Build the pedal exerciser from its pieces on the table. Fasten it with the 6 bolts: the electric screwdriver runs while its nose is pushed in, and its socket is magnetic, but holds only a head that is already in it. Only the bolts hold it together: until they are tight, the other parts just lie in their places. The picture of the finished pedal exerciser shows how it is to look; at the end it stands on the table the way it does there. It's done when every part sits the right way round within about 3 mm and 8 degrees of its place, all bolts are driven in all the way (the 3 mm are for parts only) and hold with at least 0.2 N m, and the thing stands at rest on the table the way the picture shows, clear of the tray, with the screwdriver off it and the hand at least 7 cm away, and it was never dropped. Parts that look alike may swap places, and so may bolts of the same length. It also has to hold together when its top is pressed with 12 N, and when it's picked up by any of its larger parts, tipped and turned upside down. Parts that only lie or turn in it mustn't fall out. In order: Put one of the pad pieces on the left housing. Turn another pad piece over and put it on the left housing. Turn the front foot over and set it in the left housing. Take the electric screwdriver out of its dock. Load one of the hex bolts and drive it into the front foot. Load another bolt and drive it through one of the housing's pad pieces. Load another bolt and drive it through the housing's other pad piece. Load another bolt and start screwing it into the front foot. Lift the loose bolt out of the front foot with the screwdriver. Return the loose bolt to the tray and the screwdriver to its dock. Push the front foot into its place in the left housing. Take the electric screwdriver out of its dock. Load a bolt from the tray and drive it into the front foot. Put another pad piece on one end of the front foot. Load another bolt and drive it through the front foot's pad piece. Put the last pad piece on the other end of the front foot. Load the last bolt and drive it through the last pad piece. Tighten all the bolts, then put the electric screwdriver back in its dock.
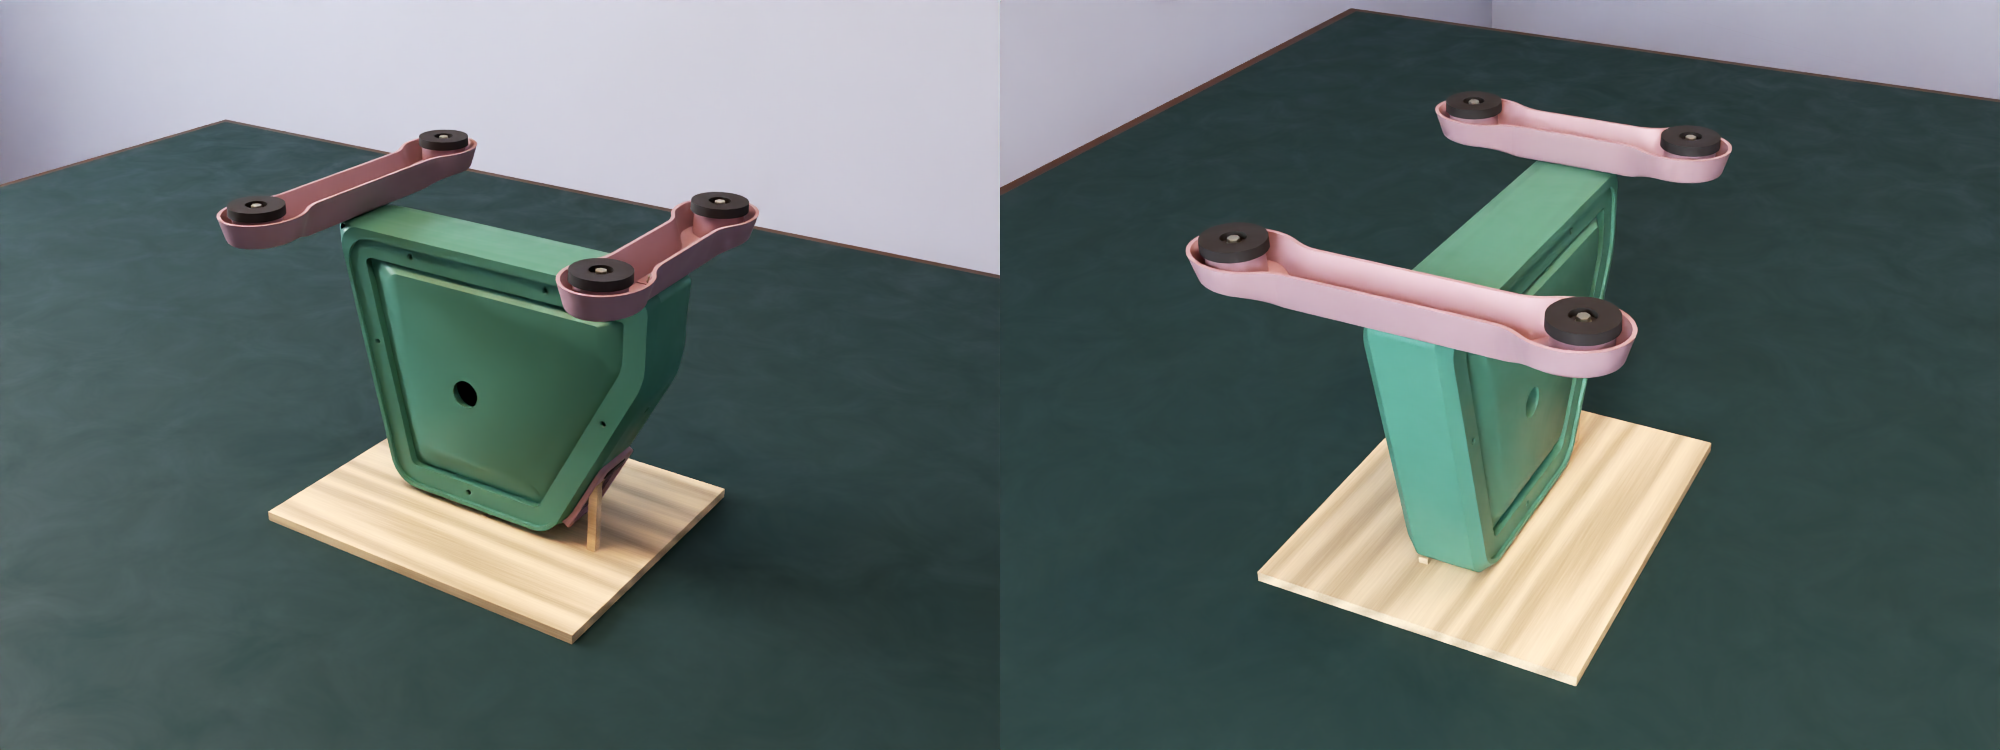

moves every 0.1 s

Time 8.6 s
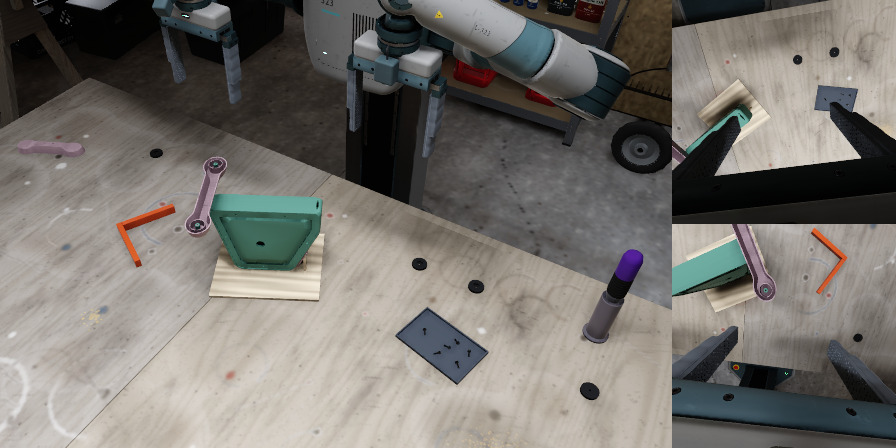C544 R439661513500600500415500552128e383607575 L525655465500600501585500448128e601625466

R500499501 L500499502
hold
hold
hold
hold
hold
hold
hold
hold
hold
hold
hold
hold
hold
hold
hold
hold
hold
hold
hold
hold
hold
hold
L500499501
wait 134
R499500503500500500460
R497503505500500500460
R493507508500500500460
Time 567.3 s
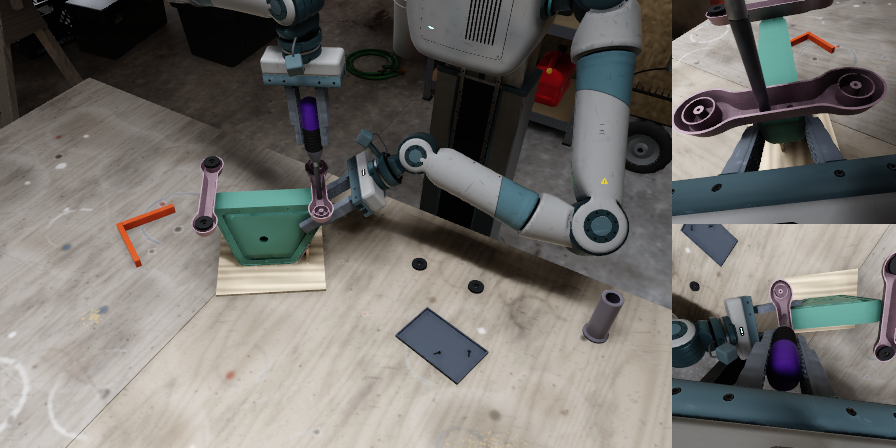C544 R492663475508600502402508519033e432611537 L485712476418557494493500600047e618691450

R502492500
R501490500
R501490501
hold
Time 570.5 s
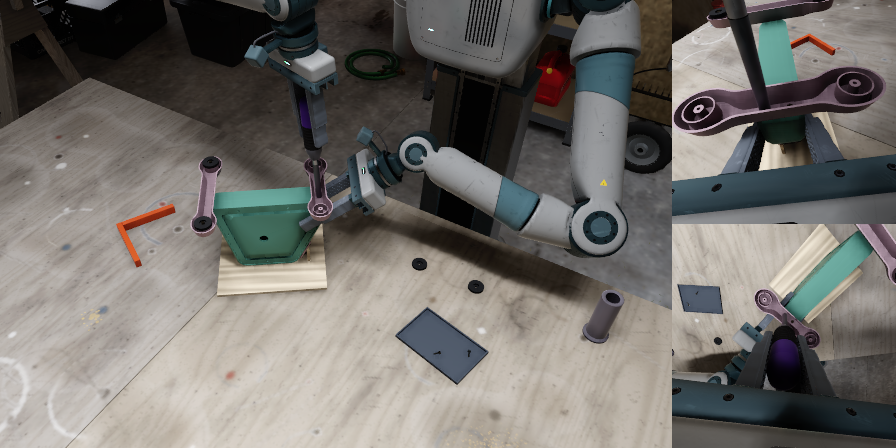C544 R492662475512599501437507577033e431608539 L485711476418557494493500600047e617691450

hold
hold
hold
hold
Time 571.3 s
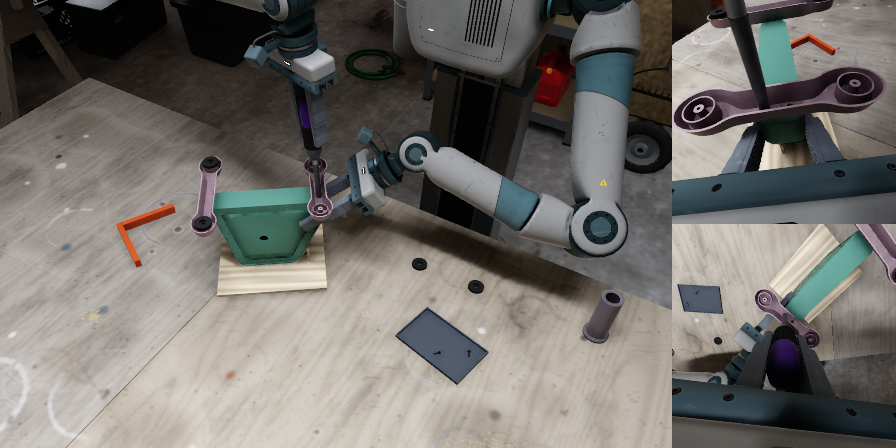C544 R492662475511599501437506577033e431608539 L485711476418557494493500600047e617691450

R501495501501511501500
R501495501501518500500
R500495501501523500500
R500495501501525500500
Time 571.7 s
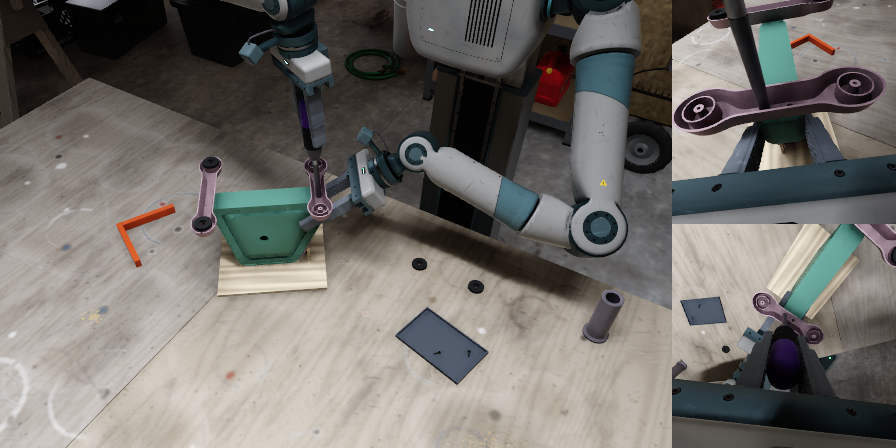C544 R492662475512599500449506586033e431608539 L485711476418557494493500600047e617691450

R500495501502526500500e499492502
R500495501502526501500
R501494501502526501500
R501495501502525501500
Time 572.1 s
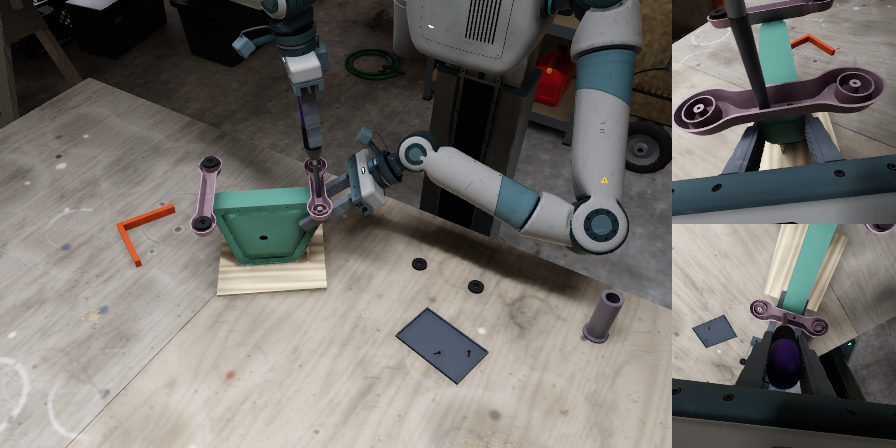C544 R492662475513599498479504598032e430606541 L485711476418557494493500600047e618690450

R501495501502525501500
R501494501502522501500
hold
hold
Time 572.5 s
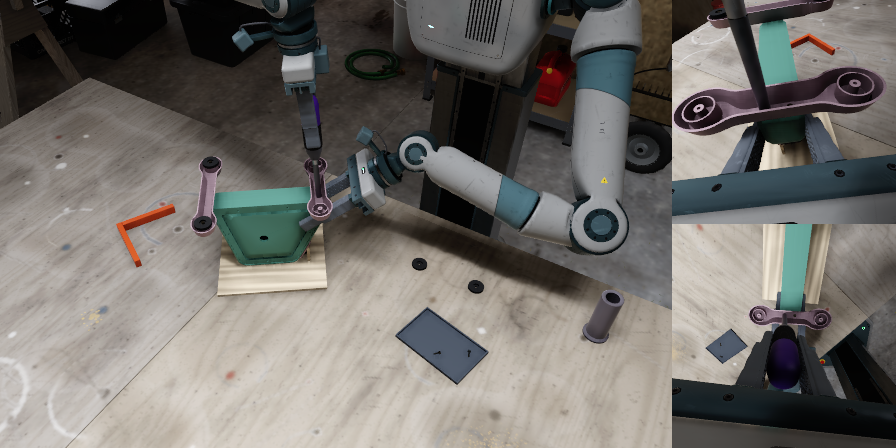C544 R492661475512599497500503600033e430605541 L485711476418557494493500600047e618690451

hold
hold
hold
hold
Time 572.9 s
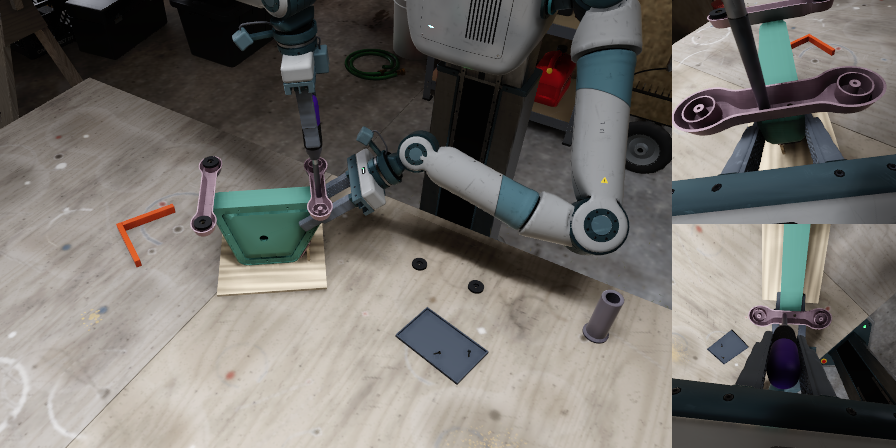C544 R492661475512599497501503600033e430605541 L485711476418557494493500600047e618690451

hold
hold
hold
hold
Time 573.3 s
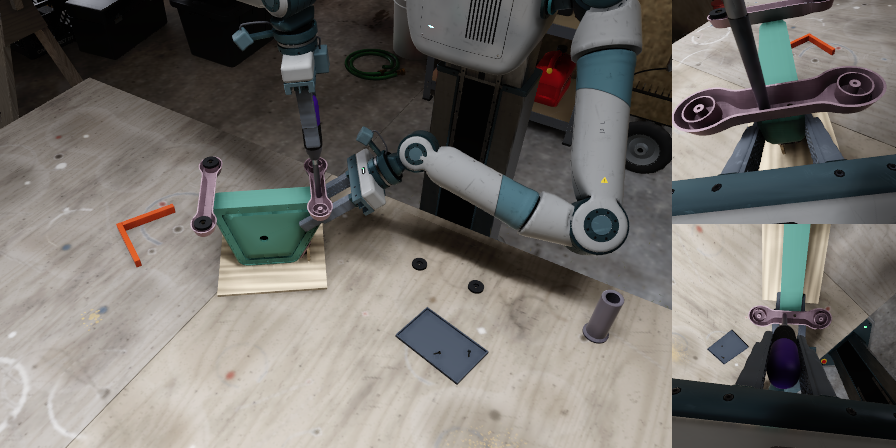C544 R492661475512599497501503600033e430605541 L485711476418557494493500600047e618690451

hold
hold
hold
hold
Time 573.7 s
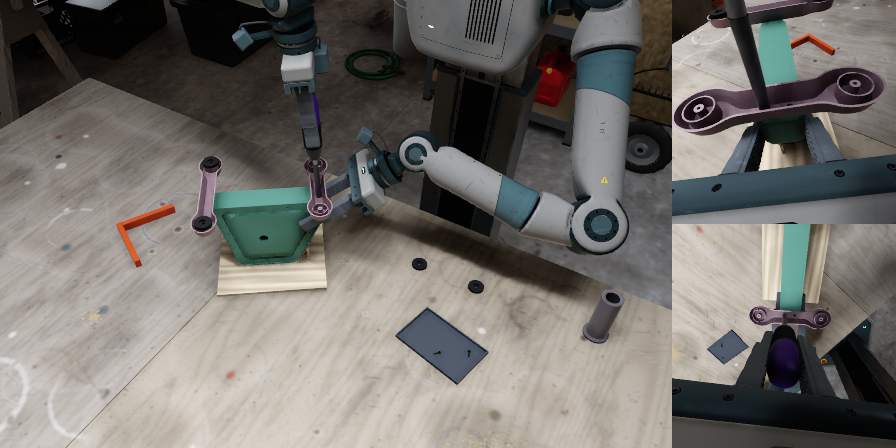C544 R492661475512599497501503600033e430605541 L485711476418557494493500600047e618690451

hold
hold
hold
hold
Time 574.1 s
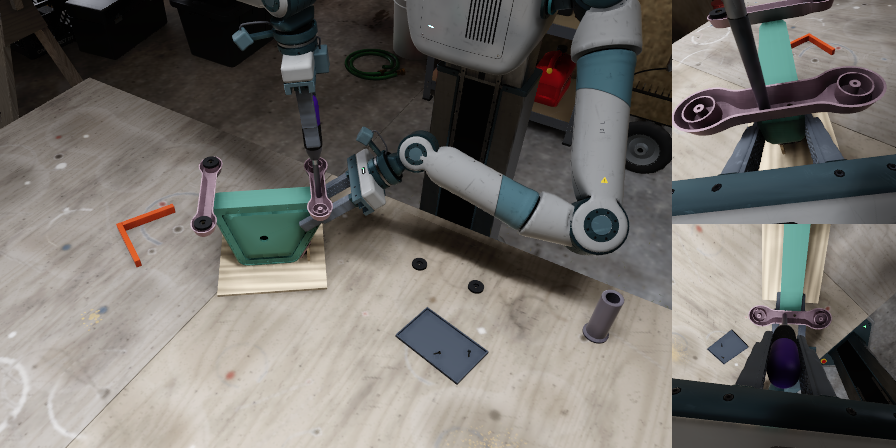C544 R492661475512599497501503600033e430605541 L485711476418557494493500600047e618690451

hold
hold
hold
hold
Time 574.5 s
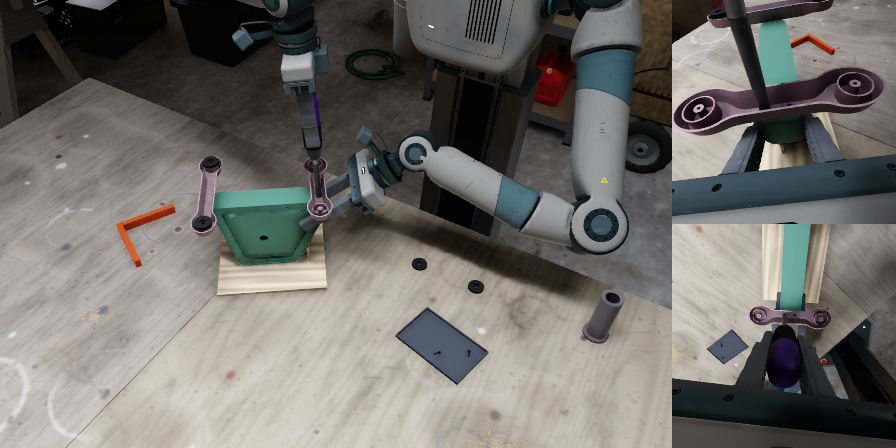C544 R492661475512599497501503600033e430605541 L485711476418557494493500600047e618690451

hold
hold
hold
hold
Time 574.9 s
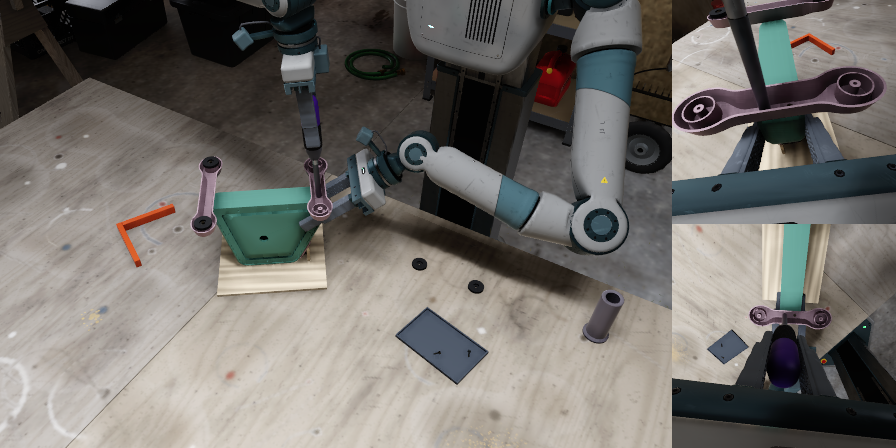C544 R492661475512599497501503600032e430605541 L485711476418557494493500600047e618690451

hold
hold
hold
hold
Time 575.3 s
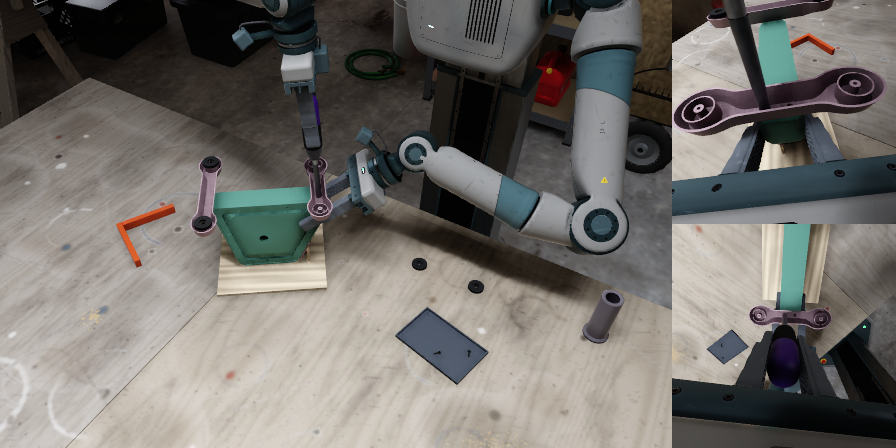C544 R492661475512599497501503600033e430605541 L485711476418557494493500600047e618690451

hold
hold
hold
hold
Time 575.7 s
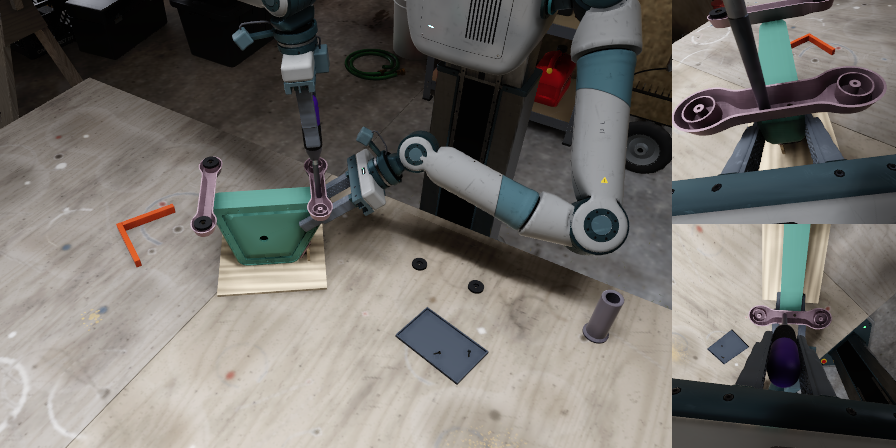C544 R492661475512599497501503600033e430605541 L485711476418557494493500600047e618690451

hold
hold
hold
hold
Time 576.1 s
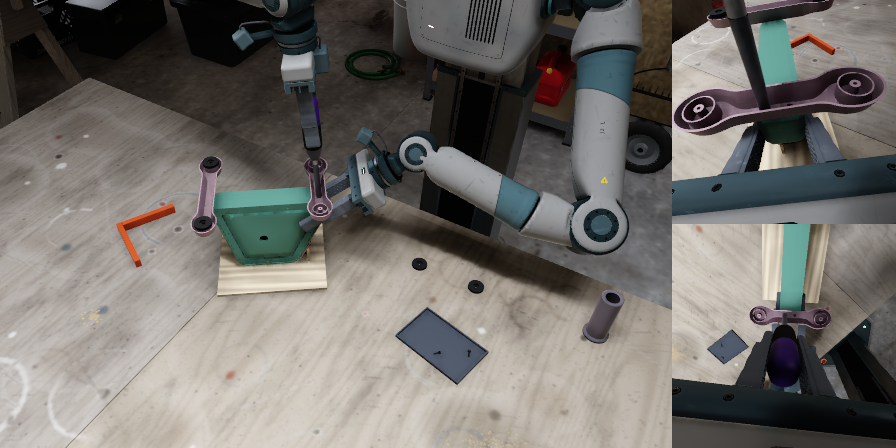C544 R492661475512599497501503600033e430605541 L485711476418557494492500600047e618690451

hold
hold
hold
hold
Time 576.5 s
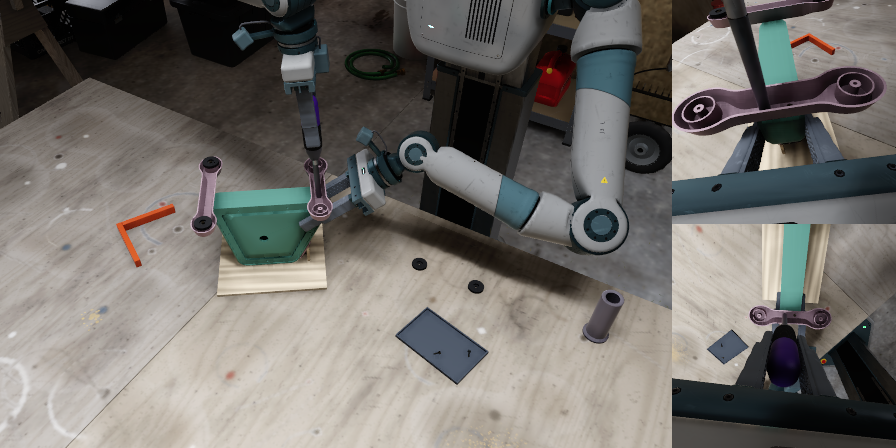C544 R492661475512599497501503600033e430605541 L485711476418557494493500600047e618690451

hold
hold
hold
hold
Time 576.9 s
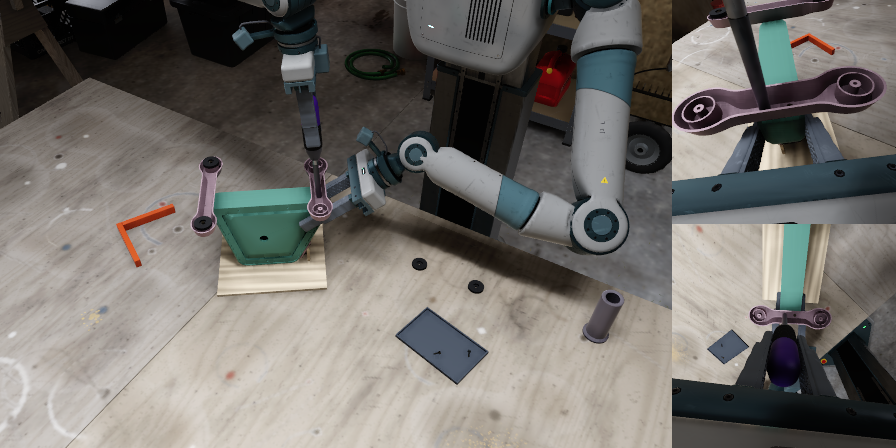C544 R492661475512599497501503600033e430605541 L485711476418557494493500600047e618690451

hold
R500496501
hold
hold
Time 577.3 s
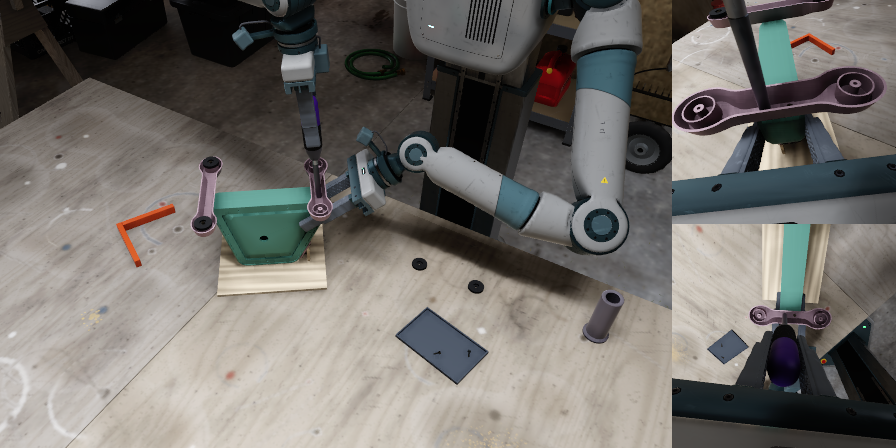C544 R492661475512599497501503600033e430605541 L485711476418557494493500600047e618690451

R500496499502501501500
R501496496505501501500
R501497493508500502500
R502497491509500502500
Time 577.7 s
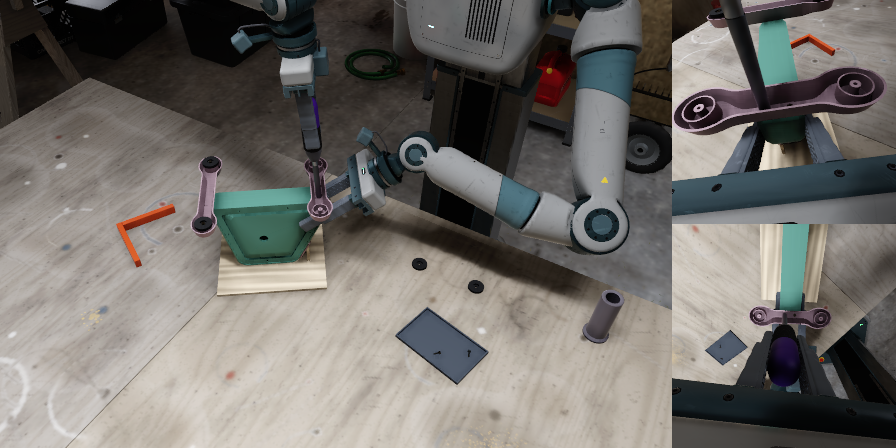C544 R492661473512599501502499600033e431605539 L485711476418557494492499600047e618690451

R503497492509500502500
hold
R501497499
hold
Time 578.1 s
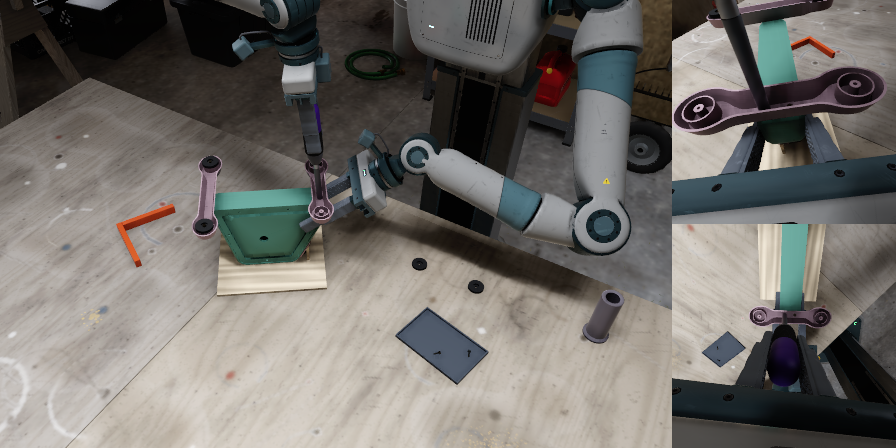C544 R493661471512599505502495600033e434604535 L485711475417556495491497600047e619691451

hold
hold
hold
hold
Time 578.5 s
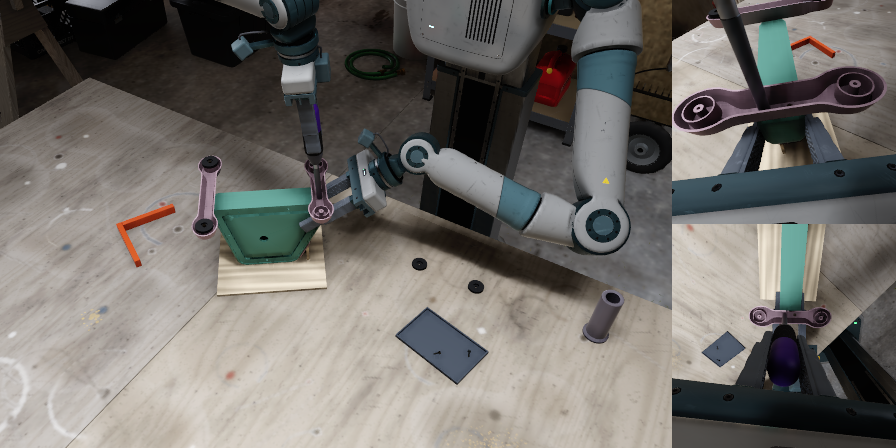C544 R493661471512599505502495600033e434604535 L485711476418556495491497600047e619691451

hold
hold
hold
hold
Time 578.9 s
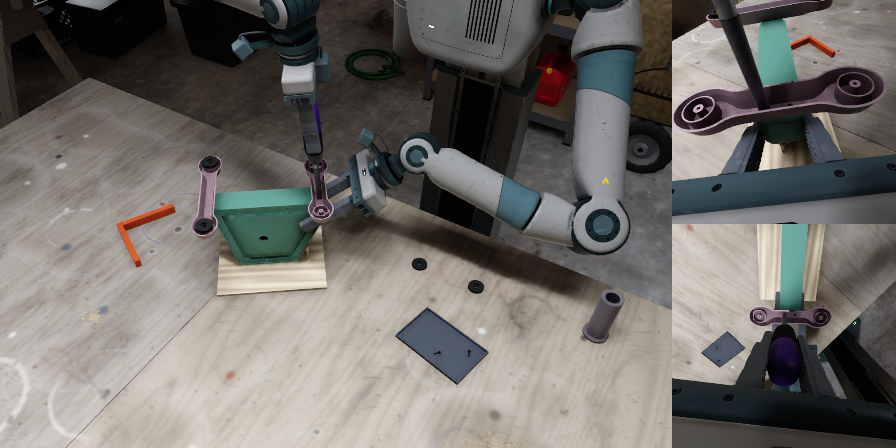C544 R493661471512599505502494600033e434604535 L485711476418556495491497600047e618691451

hold
hold
hold
hold
